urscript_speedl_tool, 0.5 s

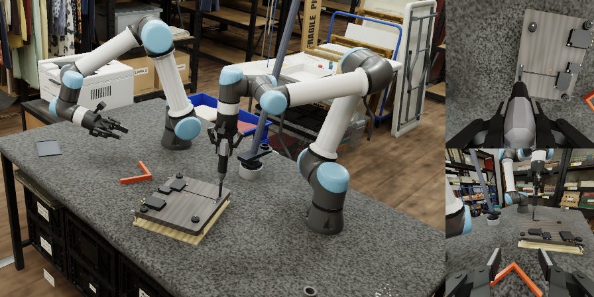R -337 835 1751, 95 23 -23, -24 -1 -97, 60. L 75 773 1548, 0 100 -2, -97 1 23, 32. Camera 1032, 4 44 90, 100 -9 0

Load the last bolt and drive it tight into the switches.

speedl(in_tool([0.000, 0.000, 0.000, 0.00, 0.00, 0.00]), a=5) # right
rq_move(75) # right
speedl(in_tool([-0.003, -0.005, 0.000, 0.00, 0.00, 0.00]), a=5) # left
rq_move(188) # left
